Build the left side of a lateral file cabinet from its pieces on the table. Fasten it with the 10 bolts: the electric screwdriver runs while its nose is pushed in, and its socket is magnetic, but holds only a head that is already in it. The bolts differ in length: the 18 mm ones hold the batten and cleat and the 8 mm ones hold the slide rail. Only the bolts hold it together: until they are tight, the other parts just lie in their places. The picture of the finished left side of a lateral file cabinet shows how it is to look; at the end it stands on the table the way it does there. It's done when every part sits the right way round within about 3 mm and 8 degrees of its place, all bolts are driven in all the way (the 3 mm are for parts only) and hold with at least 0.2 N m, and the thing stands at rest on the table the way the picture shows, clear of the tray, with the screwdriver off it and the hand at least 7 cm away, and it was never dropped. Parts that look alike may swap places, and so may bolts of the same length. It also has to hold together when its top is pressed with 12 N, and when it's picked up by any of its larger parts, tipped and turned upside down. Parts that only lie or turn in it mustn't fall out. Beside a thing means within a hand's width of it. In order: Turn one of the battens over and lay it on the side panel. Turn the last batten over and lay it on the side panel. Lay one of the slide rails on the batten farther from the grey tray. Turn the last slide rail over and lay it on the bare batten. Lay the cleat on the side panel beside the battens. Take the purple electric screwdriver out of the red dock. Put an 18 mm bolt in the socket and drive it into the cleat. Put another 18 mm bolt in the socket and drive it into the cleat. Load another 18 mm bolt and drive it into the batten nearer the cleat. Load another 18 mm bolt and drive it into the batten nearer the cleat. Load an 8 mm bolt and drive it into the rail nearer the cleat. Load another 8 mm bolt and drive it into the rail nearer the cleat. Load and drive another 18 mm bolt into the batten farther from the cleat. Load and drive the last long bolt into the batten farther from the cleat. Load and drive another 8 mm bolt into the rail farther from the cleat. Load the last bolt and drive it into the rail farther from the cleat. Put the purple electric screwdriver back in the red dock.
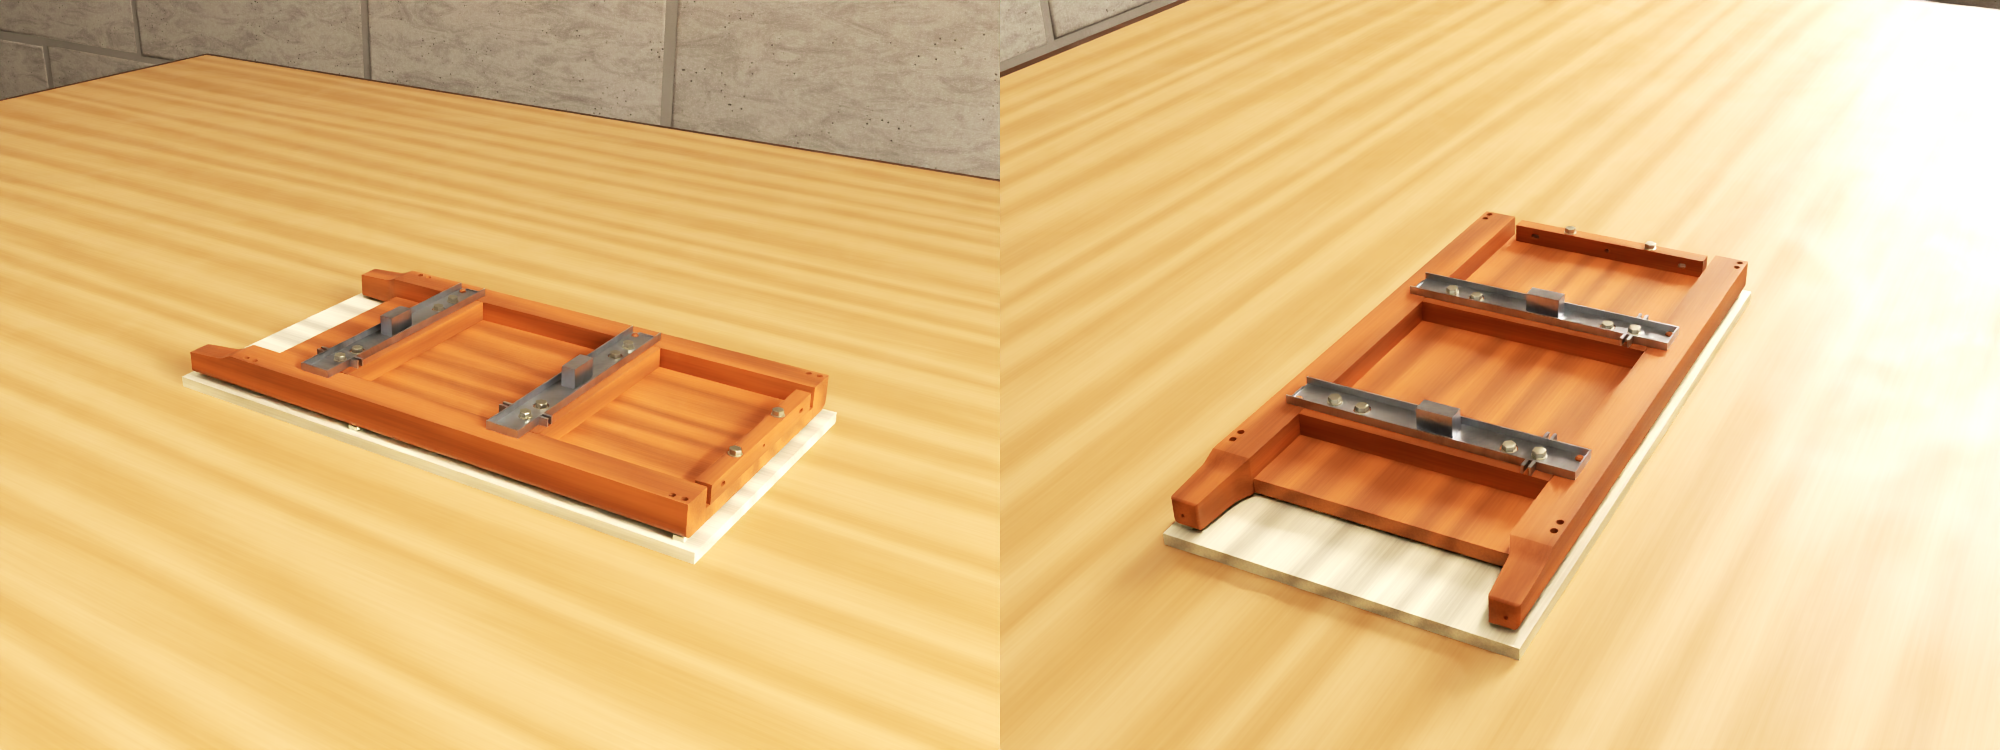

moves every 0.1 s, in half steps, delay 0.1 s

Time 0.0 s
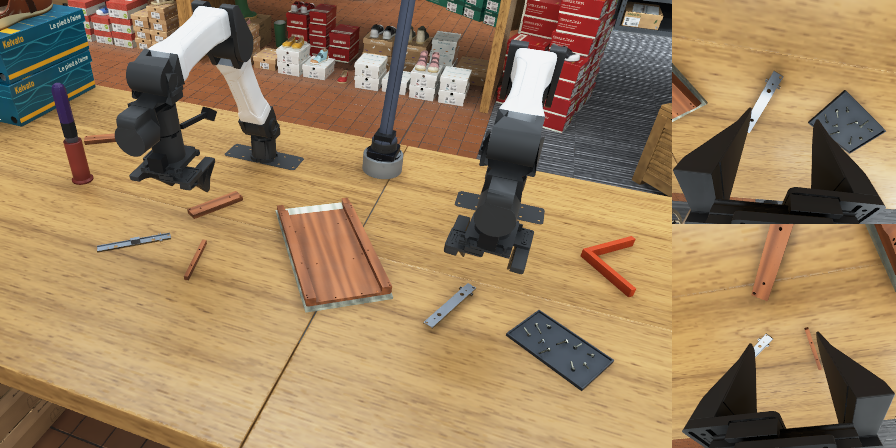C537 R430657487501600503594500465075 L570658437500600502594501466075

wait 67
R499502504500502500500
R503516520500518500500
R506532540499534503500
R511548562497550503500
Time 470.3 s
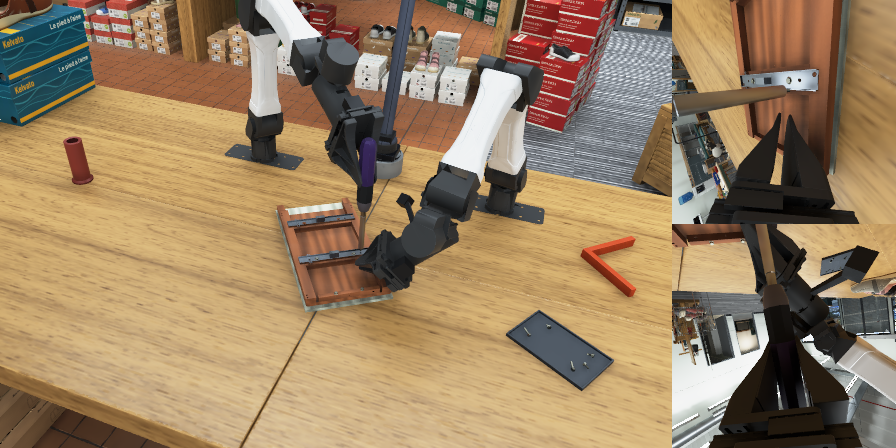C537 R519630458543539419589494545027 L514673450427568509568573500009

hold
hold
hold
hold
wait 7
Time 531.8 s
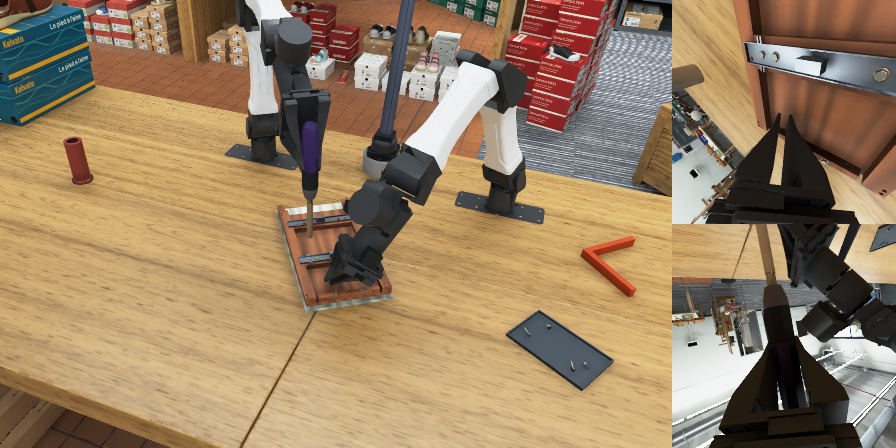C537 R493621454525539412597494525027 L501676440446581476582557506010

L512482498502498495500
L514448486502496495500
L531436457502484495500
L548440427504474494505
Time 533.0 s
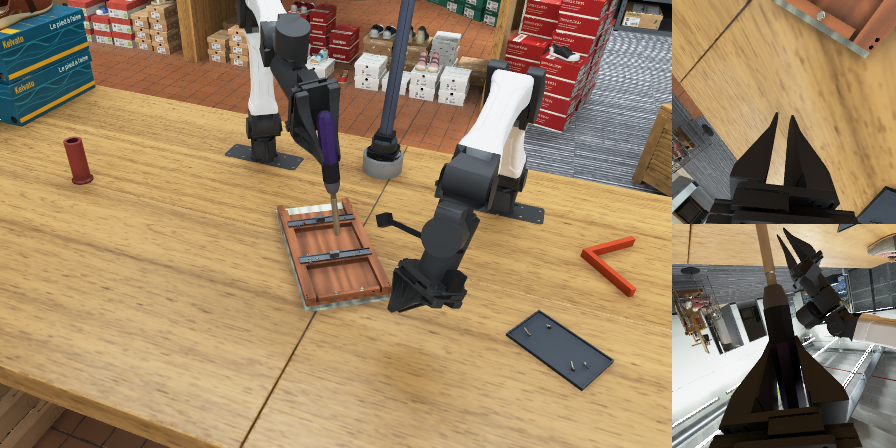C537 R503614450547525415588485544027 L531668412470592474576539552015

R559378500455452474500 L602510453516464490500
R553380511454450478500 L603512461517464489500
R546388522452450483500 L606514470518464491500
R539398531451450488500 L610512475518464491504
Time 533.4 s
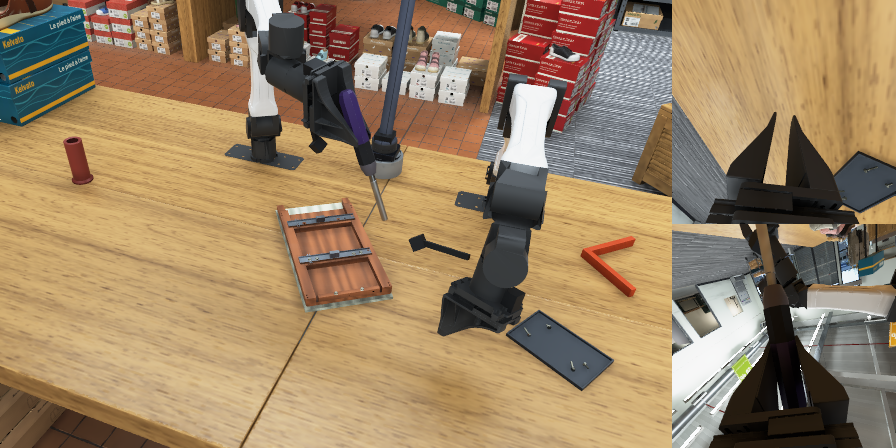C537 R515602449574503432567483572027 L551669402483596478563528573019

R528412537454452491500 L614510480518464491500
R518422538456454495500 L615510482516462492500
R511438536461462497500 L617510490517464494500
R506454530468470499500 L618508496519464493503
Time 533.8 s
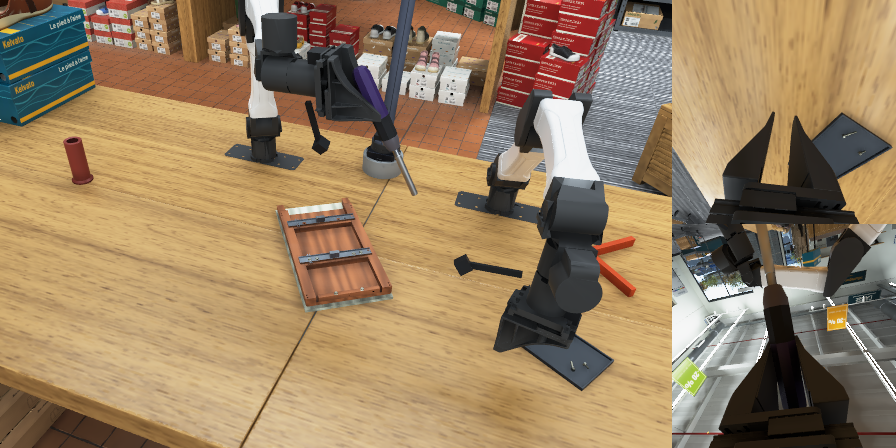C537 R522594455592489461538496592027 L573671397493599486544516588023

R506470521478480499500 L611506501517466494500
R506482511487488500500 L600508507517468494500
R506490504492494501500 L578516510514474497500
R502492499496498499500 L558524509510482499500
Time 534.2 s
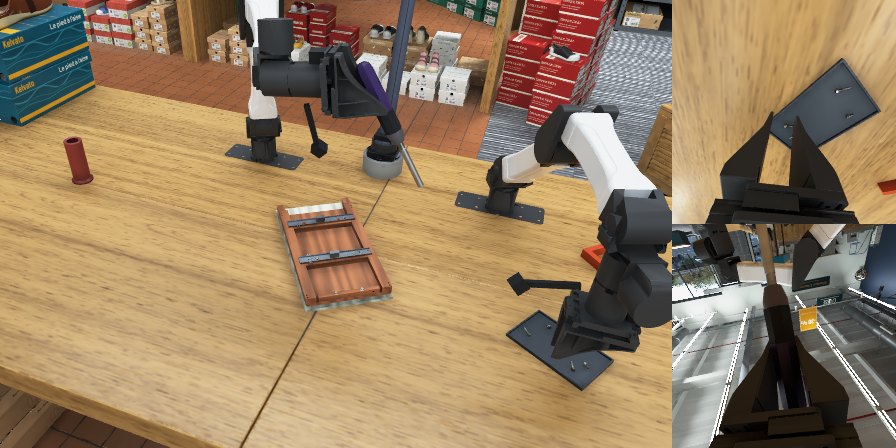C537 R524595459597489478522501598027 L594672397498600496523504597026

R503490501495500498500 L536528504506490498500
R503488501493500498500 L515530501504496499504
R501484504491500499500 L504524501502498499500
R501476504 L501516502502500499497
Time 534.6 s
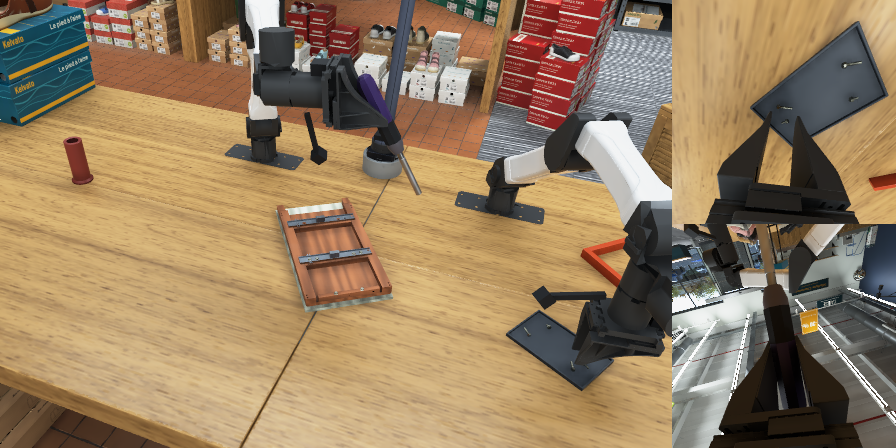C537 R525600458597491479520496598027 L602676398499600500515500599030

L503510503
hold
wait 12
L501510502
L500514500
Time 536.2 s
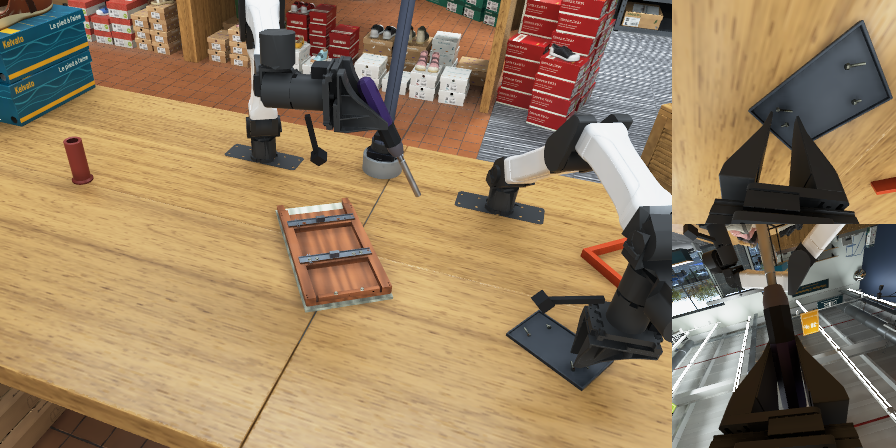C537 R525600459598492479520495598027 L602677398499600500515500599027

L503516501
L503516501
L498518501
L500516500
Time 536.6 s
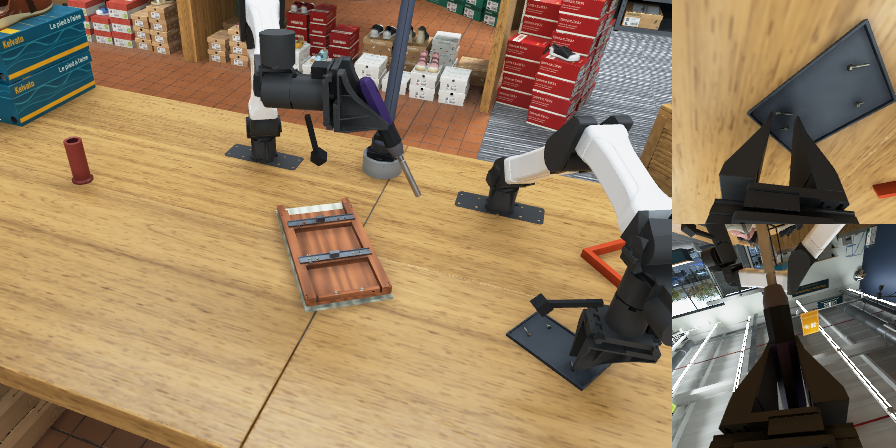C537 R525600459598492479520495598027 L602679398499600500515500599027

L502514499
L501516502
hold
hold
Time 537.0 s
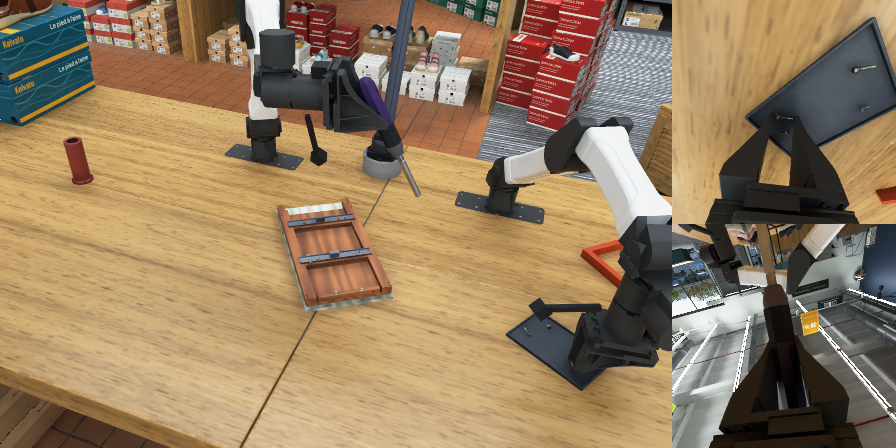C537 R525600459598492479520495598027 L602681398499600500515500599027

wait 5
L501508502501498497491
hold
hold
hold
hold
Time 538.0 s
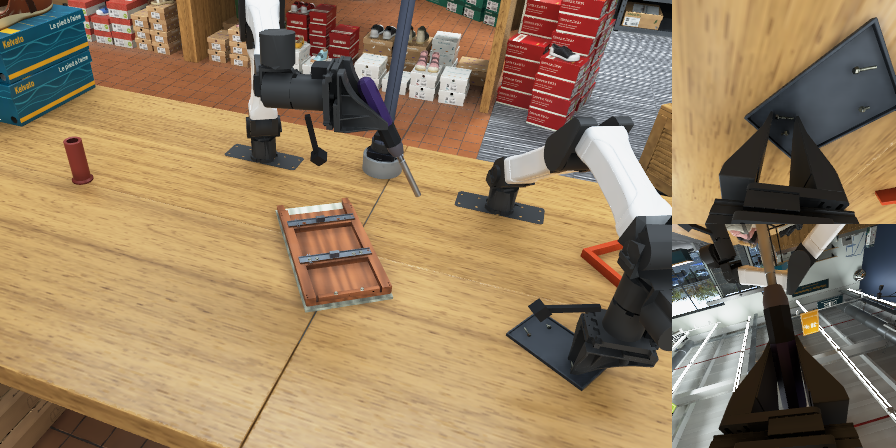C537 R525600459598492479520495598027 L602681398500600500514500599027

hold
L500508500500500500500
hold
hold
L498498501500506500500
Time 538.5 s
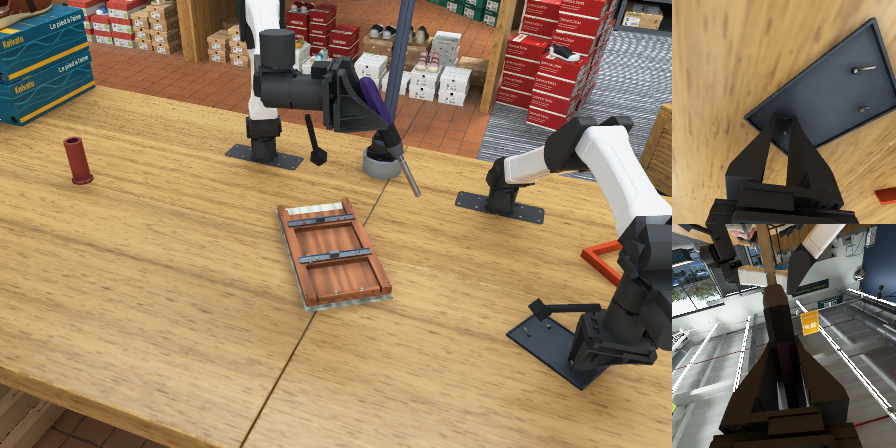C537 R525600459598492479520495598027 L602681398499600500514500599020

L499478503500512500500
L498474505500534500500
L499484509500562500500
L497500514500582500500
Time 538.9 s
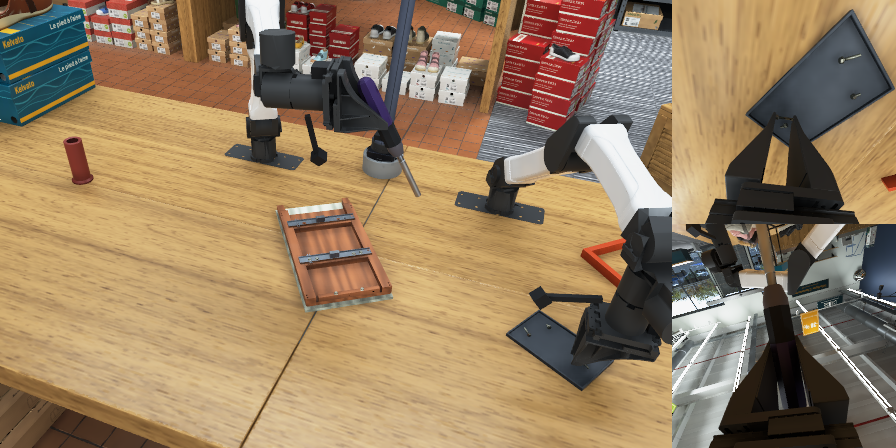C537 R525600459598492479520495598027 L602678399499600500530500595020

L495506517501590502500
L496506518502592499500
L498504518502590499500
L495504517500582500500
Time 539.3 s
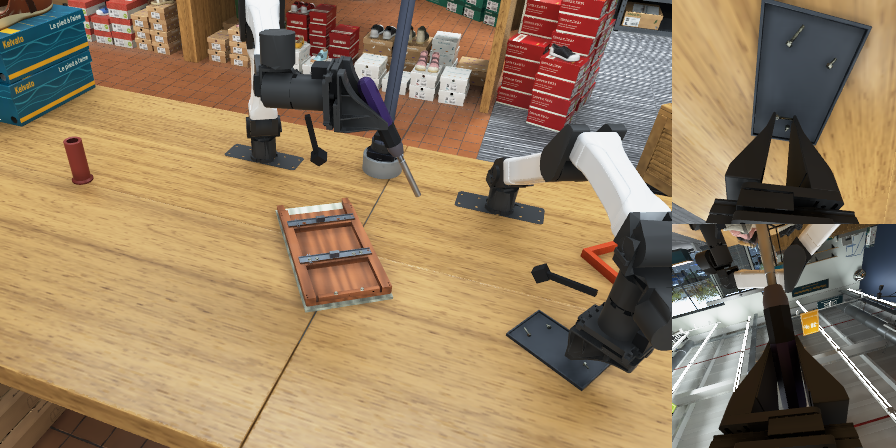C537 R525600459598492479520495598027 L601678402500600501580499560020

L497504514500570500500
L498506513502554499500
L499504509500540500500
L499506503497524499500
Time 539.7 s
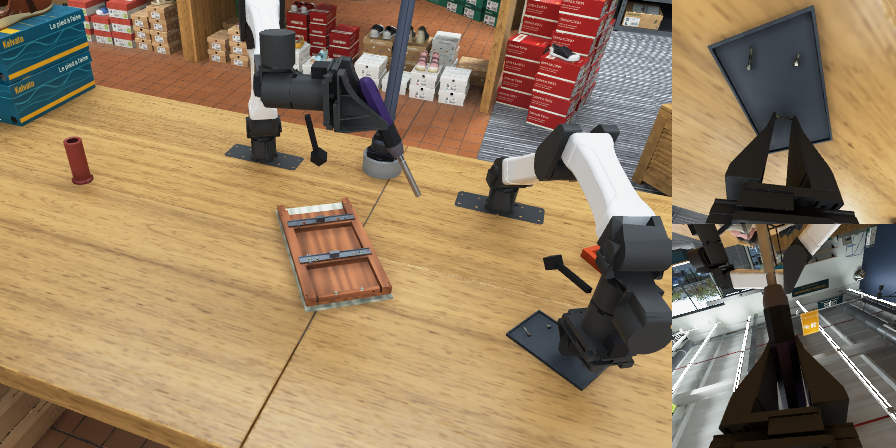C537 R525600459598492479520495598027 L601680405500600502598500520020

L500510500497512499500
L499508498
L499502498497502499507
hold
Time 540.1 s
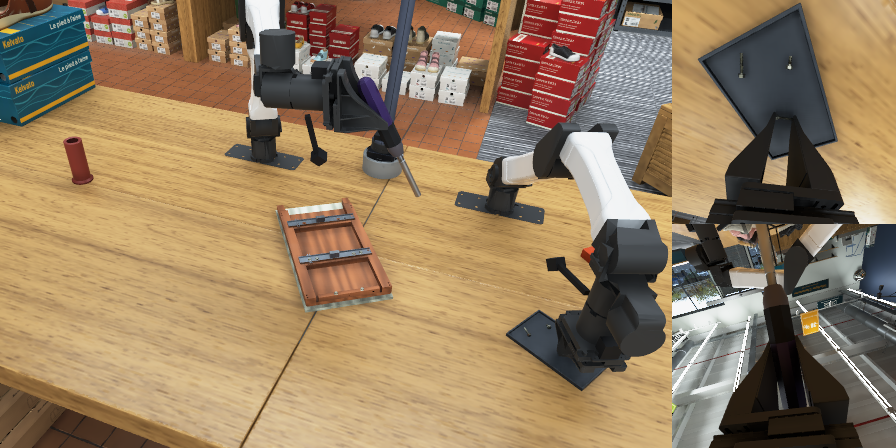C537 R525600459598492479520495598027 L601681405500600501599500512020

hold
hold
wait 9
L500498500499500498503
L500486500500492500500
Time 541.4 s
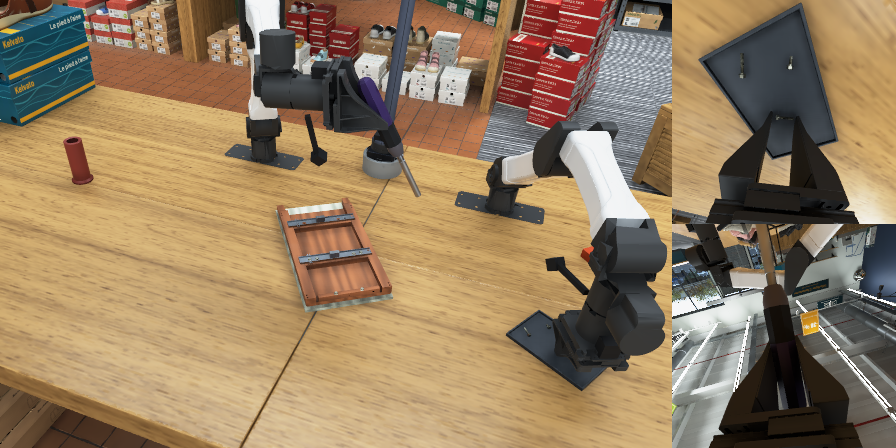C537 R525600459598492479520495598027 L601681405500600501599500512027

L504476499500478500492
L501476497499452498500
L503490497499428498495
L506498498500416500500
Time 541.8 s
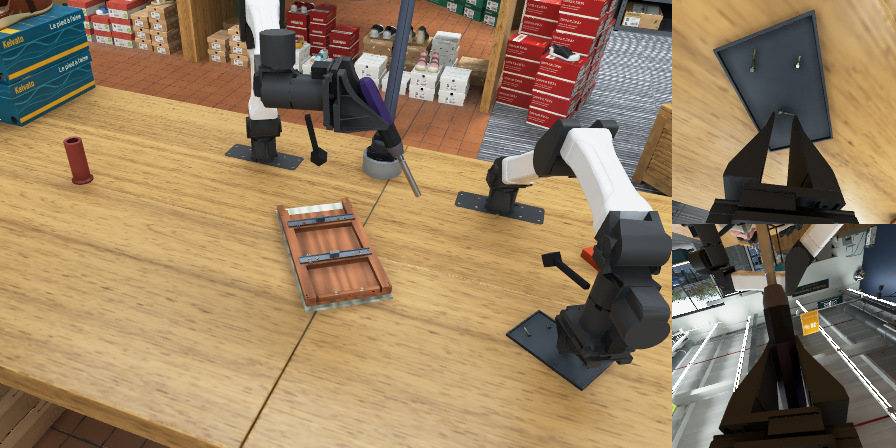C537 R525600459598492479520495598027 L601678405500600501596499528022

L507498502499412498497
L506494500499412498500
L504494499497412499496
L506496498497414499500
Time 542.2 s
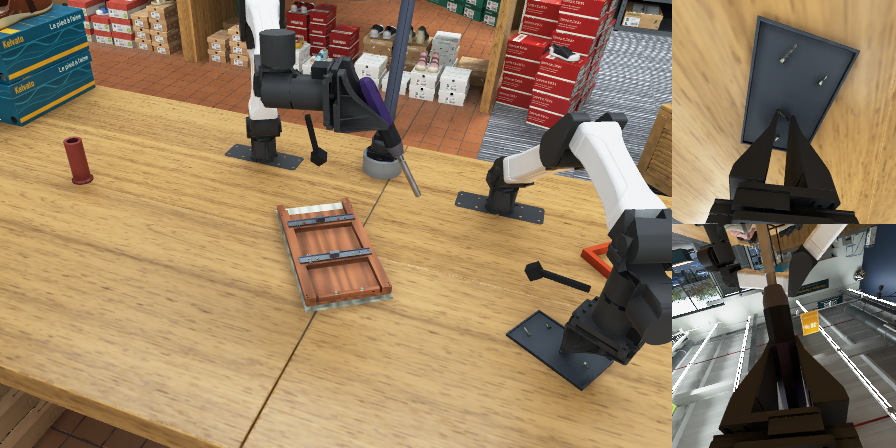C537 R525600459598492479520495598027 L601679406500600502563498578016

L504496501499416498500
L504496499499426498500
L504496499497440499500
L504494499498454501500
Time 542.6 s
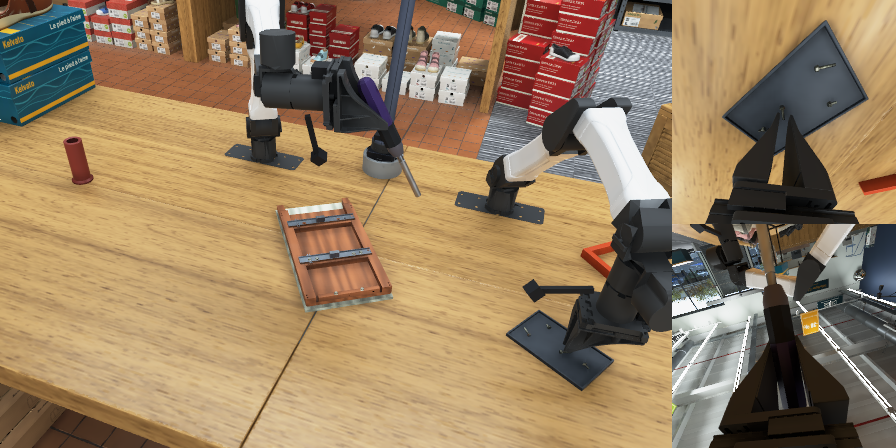C537 R525600459598492479520495598027 L602679405500600502511498599012

L504492499498468501503
L502494499497482499500
L500494500497494499495
L504496499
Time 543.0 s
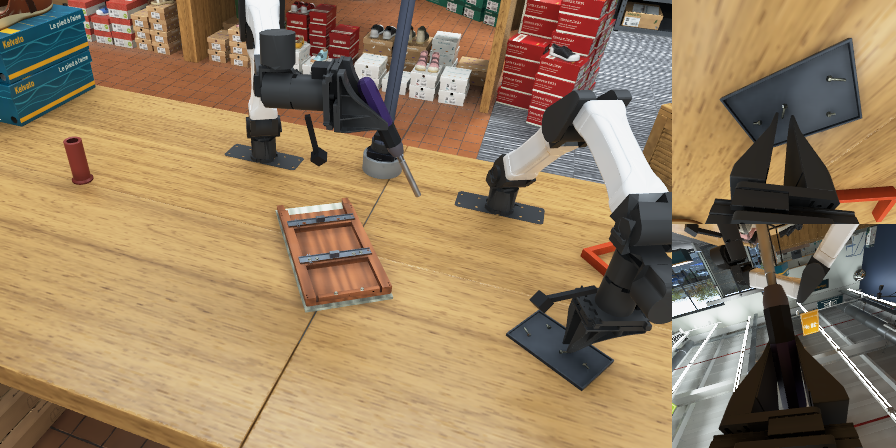C537 R525600459598492479520495598027 L602678405500600501488499599015

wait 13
L501496497
L503502497
L506506498
L502510499
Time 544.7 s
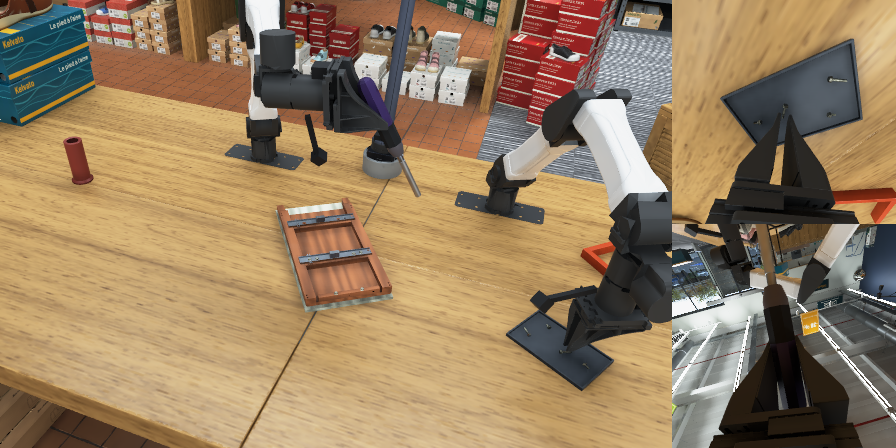C537 R525600459598492479520495598027 L603679405500600501487499599009

L502512499
L502514499
L502514499
L503512501
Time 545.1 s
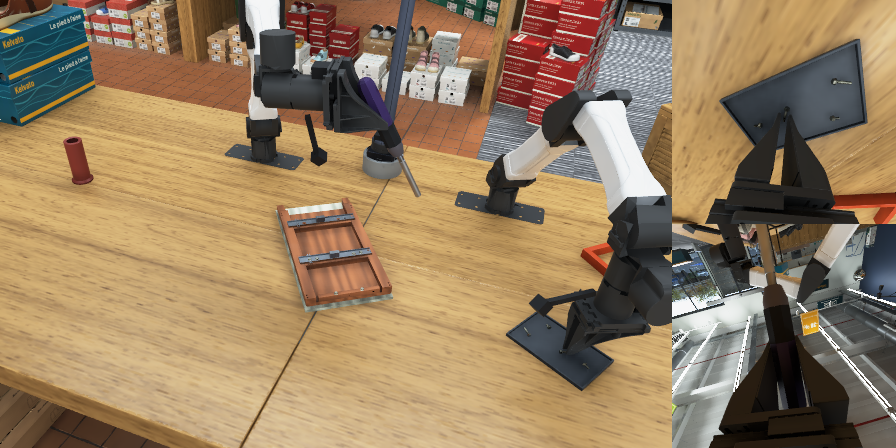C537 R525600459598492479520495598027 L603681405501600501488500599009

hold
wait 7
L502510506
hold
hold
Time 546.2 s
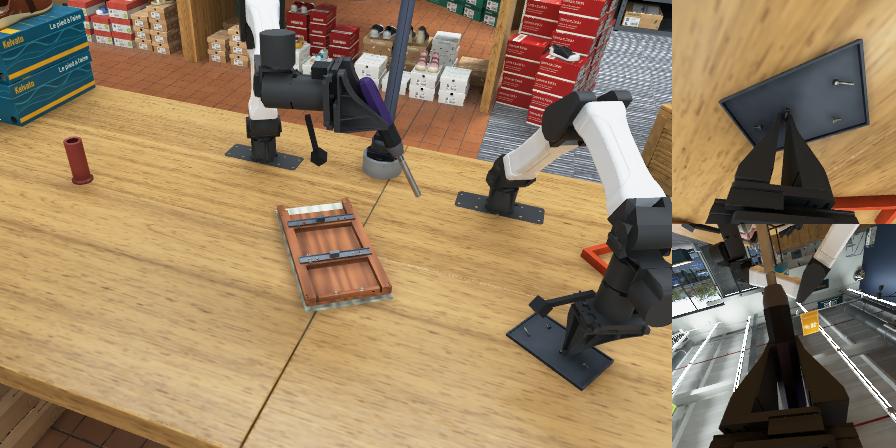C537 R525600459598492479520495598027 L603681405500600500487500599009

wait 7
L503508503
L503512503500500500490
hold
L504512499
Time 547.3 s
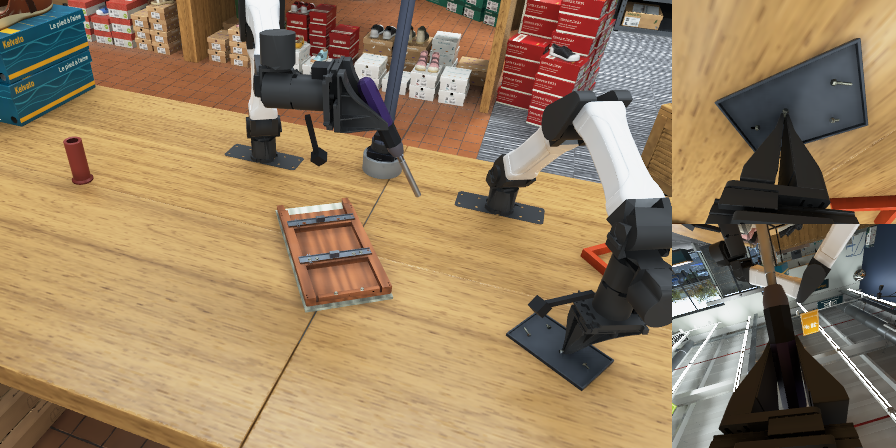C537 R525600459598492479520495598027 L603682406500600500487500599002

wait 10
L503508497
L502490499500500500500
L498468501501500502500
L469456509498504513500
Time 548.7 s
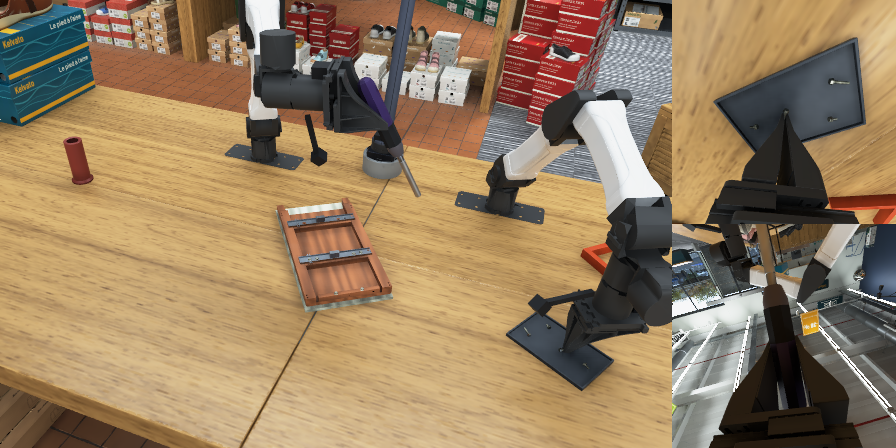C537 R525600459598492479520495598027 L602680406500600501487499599001

L436454517497506527500
L408460529496508536500
L397468539496510542500
L397474550499510545500
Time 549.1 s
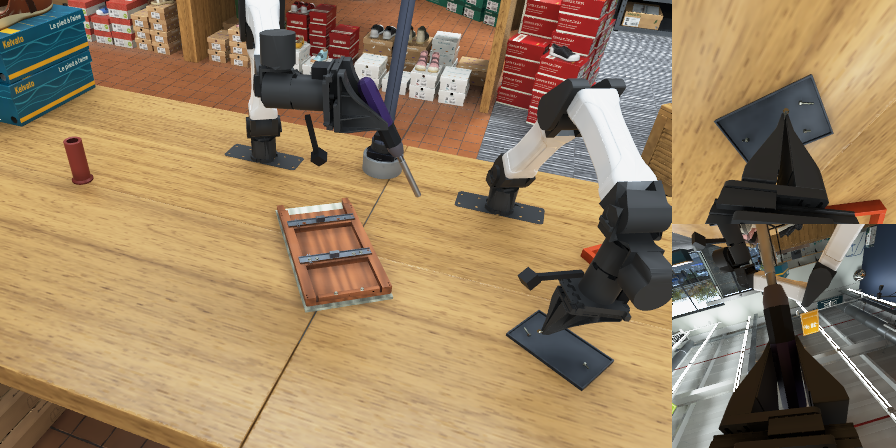C537 R525600459598492479520495598027 L589673410481598500492498600001

L401472550499508545500
L404466553501508544500
L407460561501508544500
L413456565502508546500
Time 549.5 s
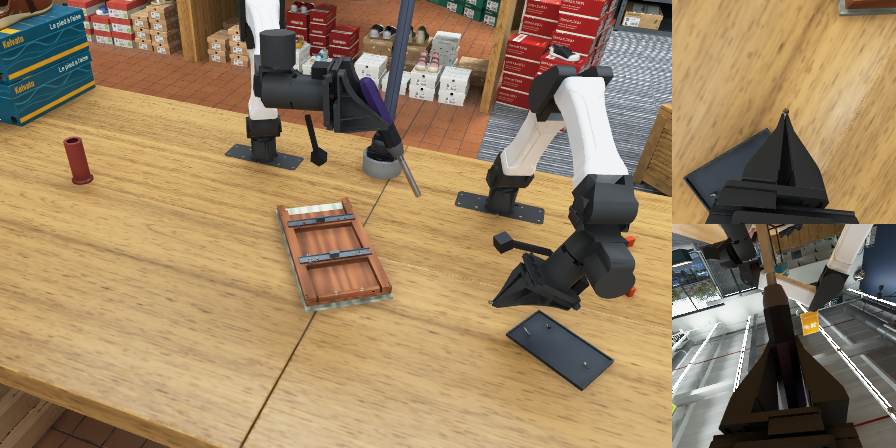C537 R525600459598492479520495598027 L570668421452588503499496600001

L419456569502508546500
L426454573502508548500
L432452582504510547500
L442450580506508547500
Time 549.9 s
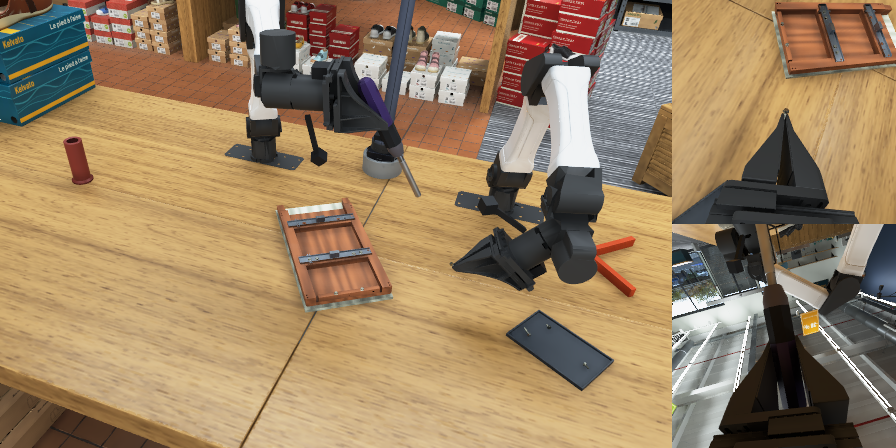C537 R525600459598492479520495598027 L554660435427567509506494600001

L449450576505508545500
L460452565506506540500
L468456554505504532500
L475460537501502521500
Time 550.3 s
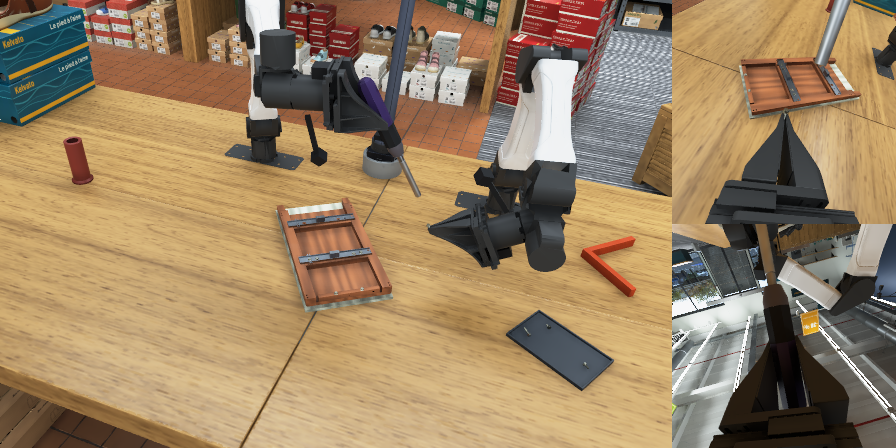C537 R525600459598492479520495598027 L545650450411543515513492599001

L478462521500502511500
L483464511
L487470507499500503500
L492478501
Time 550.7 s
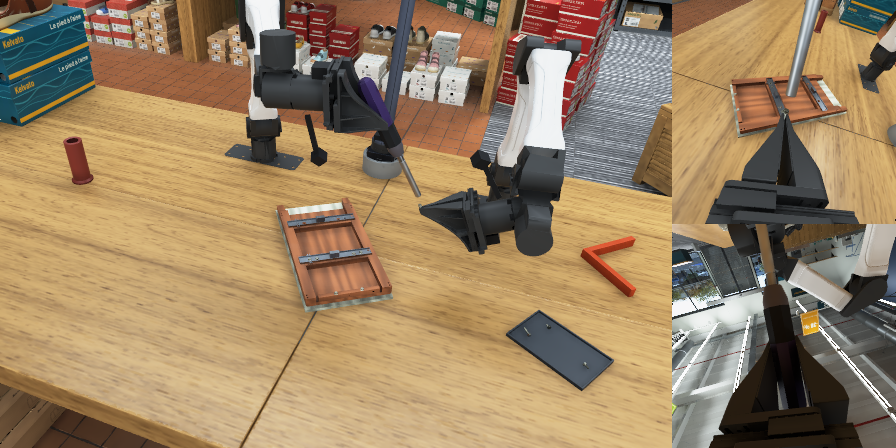C537 R525600459598492479520495598027 L541644454409537517515492599001

hold
hold
L500494500
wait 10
L500490500
L501486497
L499484498
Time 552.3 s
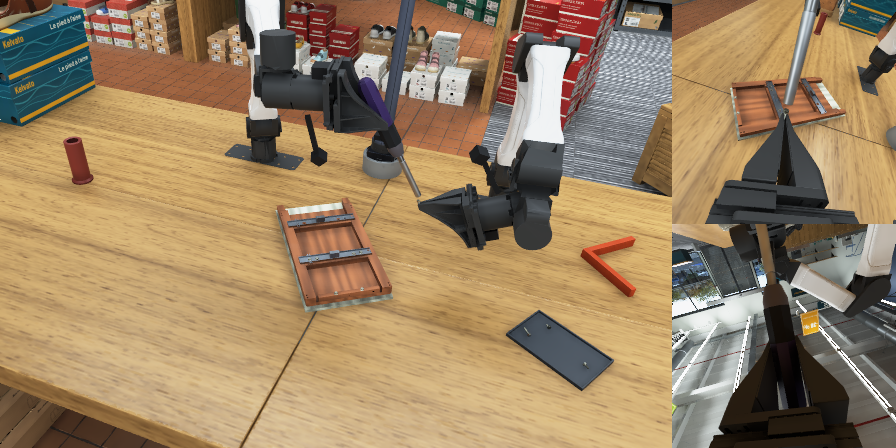C537 R525600459598492479520495598027 L541642454409537516514493599001

L499484498
L500486500
L502486499
L499486498
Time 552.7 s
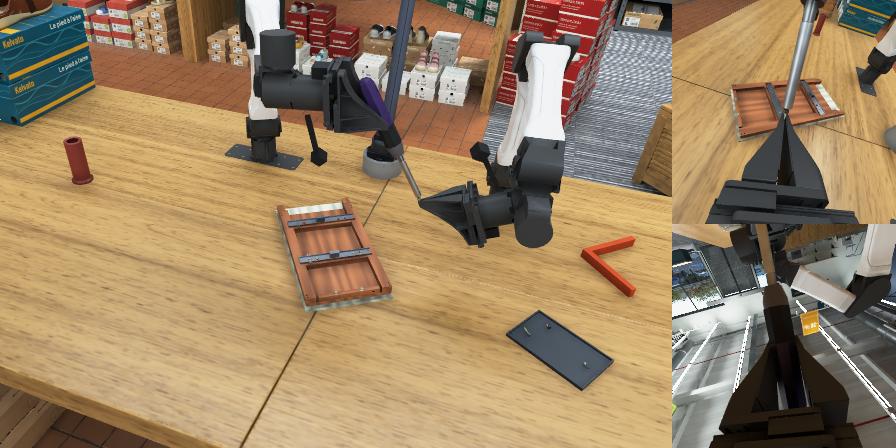C537 R525600459598492479520495598027 L541641453409537516514492599001

L497488499
L497490499
L496490499
L494490500
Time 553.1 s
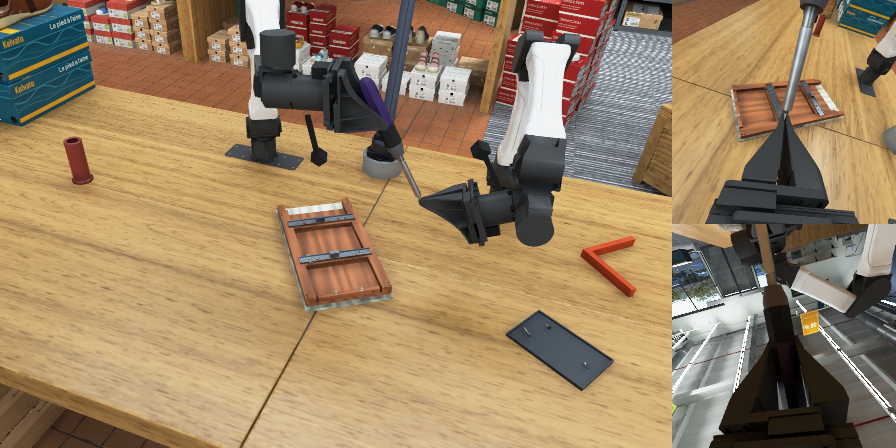C537 R525600459598492479520495598027 L540640453409537517515492599001

L492490501
R501472504489500498500 L492490501496502499500
R503480503492498496500 L496490501494502494500
R504482505495498498500 L496488501492502490500
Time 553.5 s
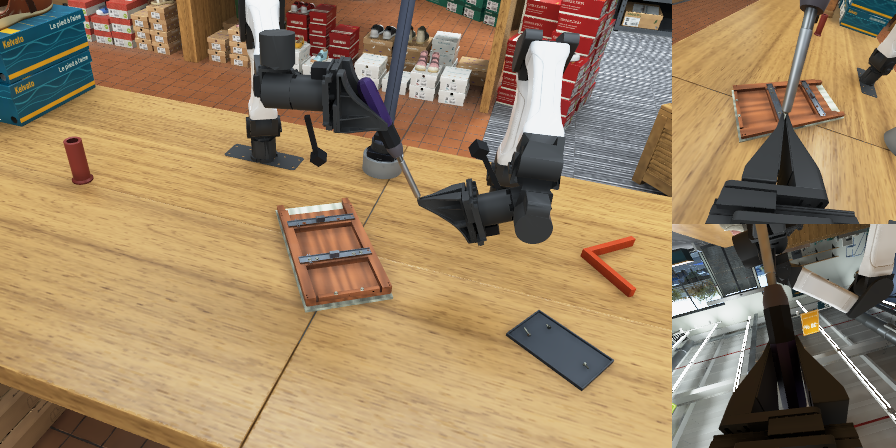C537 R525601458598492479520495598027 L540640453409539516514492599001

R506482504 L496486501493502486500
L496484501493502486500
R504476505 L498484501493502486500
R502474506490498497500 L498484501494502489500
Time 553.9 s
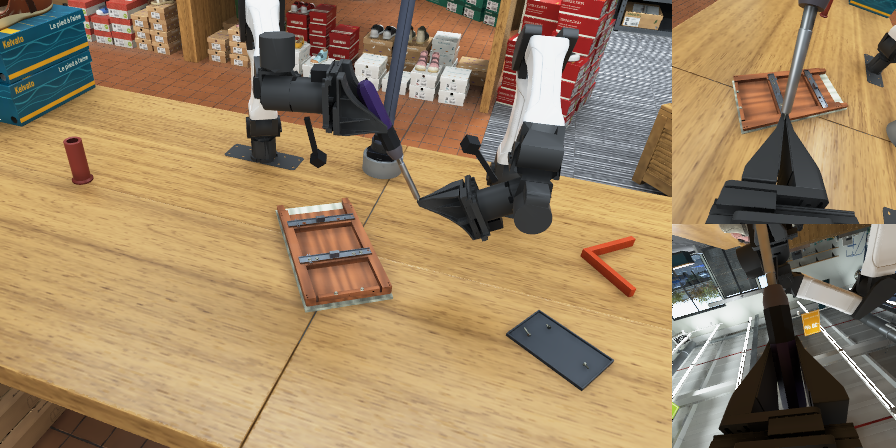C537 R525601458598493479520493598027 L540640454415550515514494599001

R504476505
L497486499
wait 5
R502474506489498498500 L497488499499500503500
R502466506486500497500 L502492499497500499500
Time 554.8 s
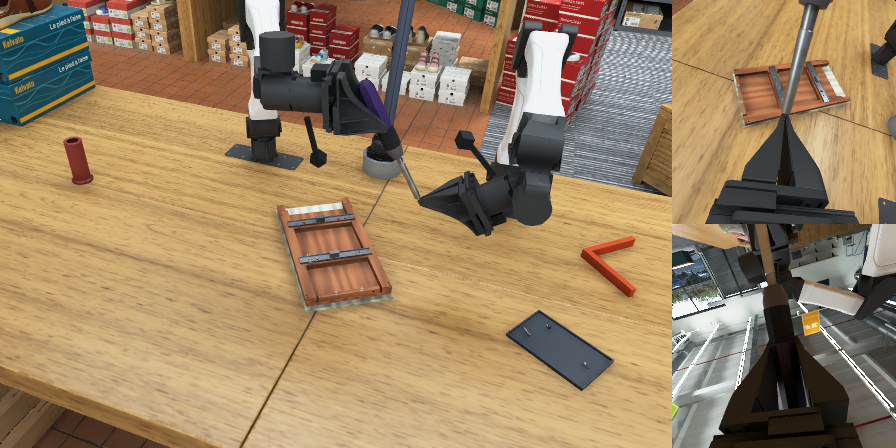C537 R525601458598492479520494598027 L540640453418555515514494599001

R500458506483500495500 L504498499499500496500
R498450505479502495500 L504506499500500494500
R498446507477502495500 L506510498500500494500
R496446506
hold
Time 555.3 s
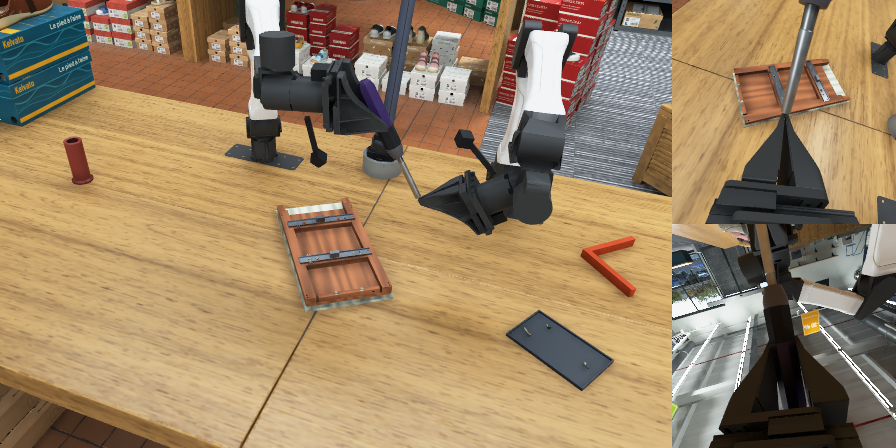C537 R524601458597492479521494598027 L541640453419556515514494599001

L504510499
R496444506476502494500
hold
R499442509
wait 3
R498444507
R500452506480500497500 L502504499501500497500
R500462506484500497500 L500496500500500500514
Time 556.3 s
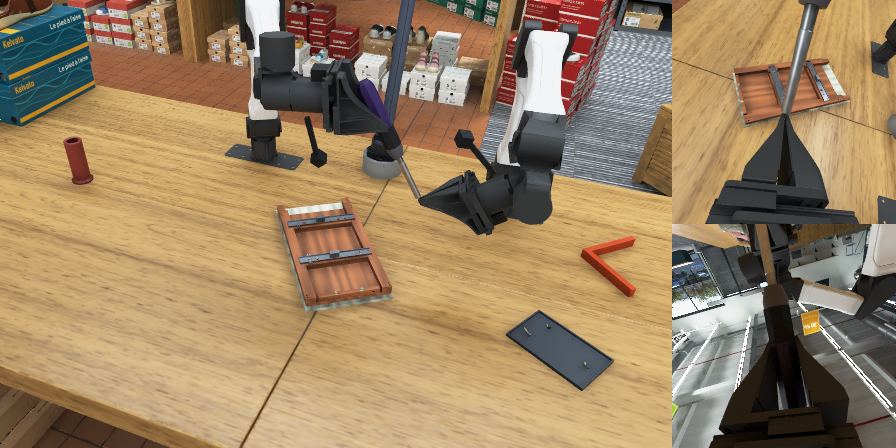C537 R525601458598492479520494598027 L541640453419556515514494599001

R499464504 L501494497498500501513
L501496497
hold
hold
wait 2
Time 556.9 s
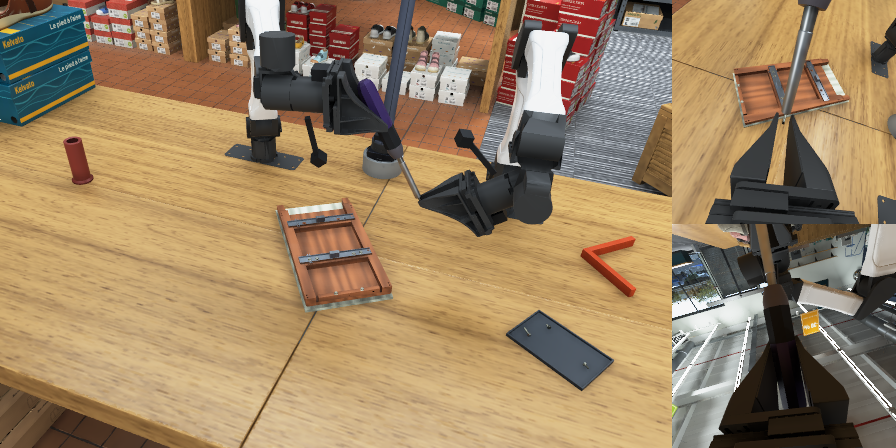C537 R525601458598492480520494598027 L541640453419556515514494599014

hold
hold
hold
hold
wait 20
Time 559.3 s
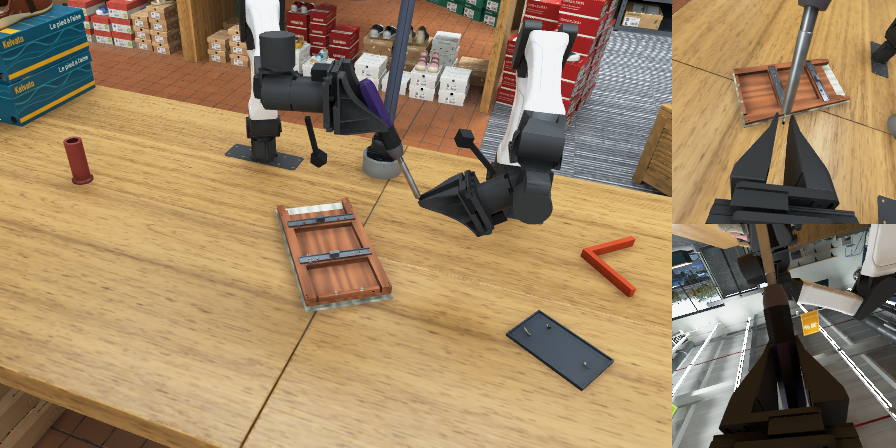C537 R525601458598492480520494598027 L541640453419556515514494599014

hold
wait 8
R499464504
hold
hold
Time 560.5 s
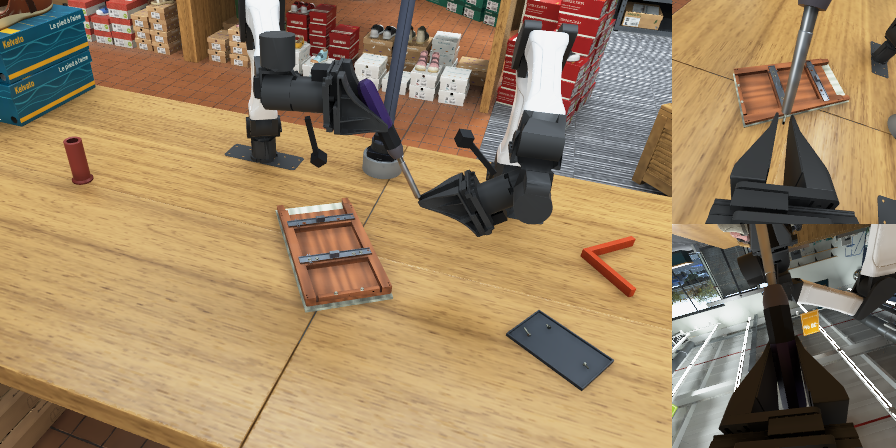C537 R525601458598492480520494598027 L541640453419556515514495599014

hold
hold
hold
hold
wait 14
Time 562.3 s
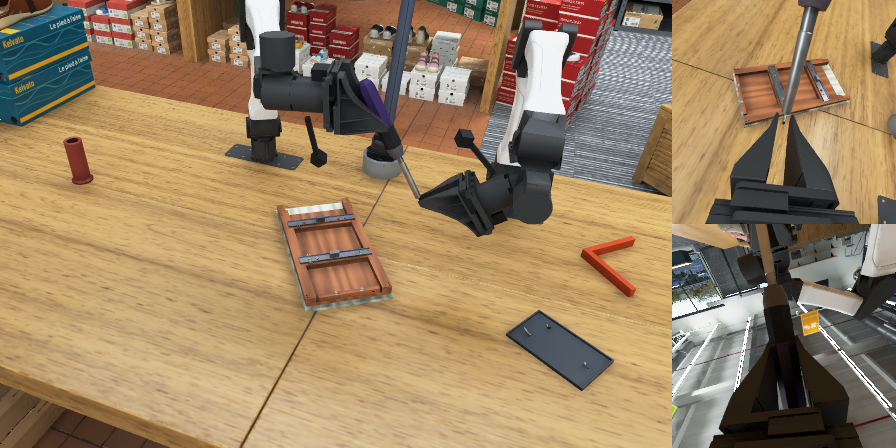C537 R525601458598492480520494598027 L541640453419556515514495599014

hold
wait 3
L504494499
L521482494
R500464506486502497500 L539472490496502499500
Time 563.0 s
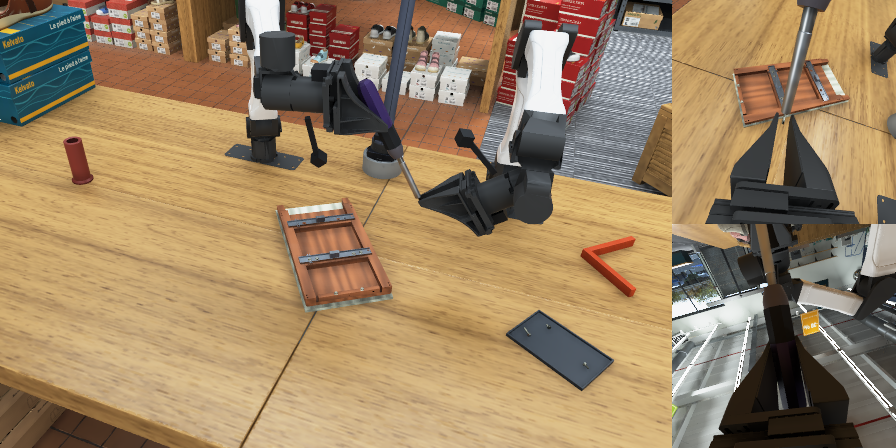C537 R525601458598492480520494598027 L541639453419556515514494599014

R505460509490512495500 L530488483472516499500
R509456514496524495500 L505516479445532501500
R509458524503536497500 L479540478428544500500
R503462533505544502500 L460548483424548502500
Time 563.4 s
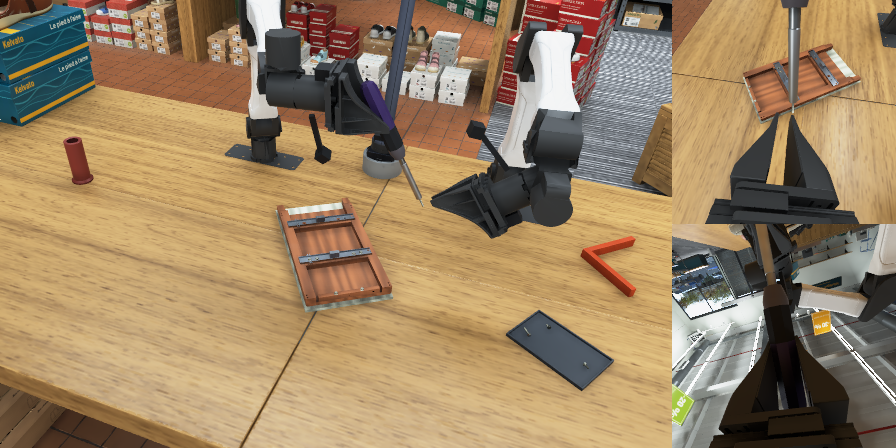C537 R526601459595494469530488595027 L545639450420559512528519594014

R491474539506548506500 L437550495422556502500
R477486542506548511500 L422550507425560504500
R461502546504548516500 L411550519428560507500
R452512549503546520500 L407548525429560509500
